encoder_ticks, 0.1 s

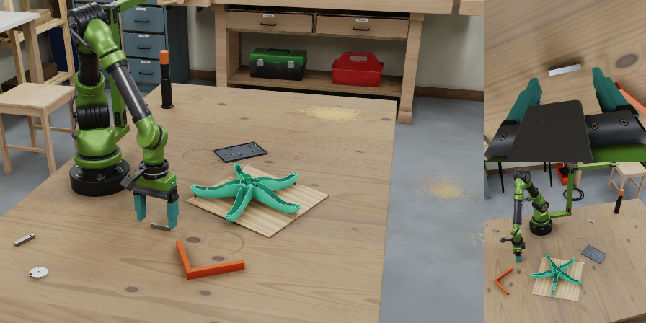R joints 60 22 25 127 -29 40 -110, 257 -202 36, -1 -3 -100, 98 -18 0, 80. Camera 788 -1380 809, -23 87 -44, 97 25 -1
2726,2293,2333,3493,1716,2499,794,80

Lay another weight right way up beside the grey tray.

2671,2295,2301,3511,1656,2461,864,63
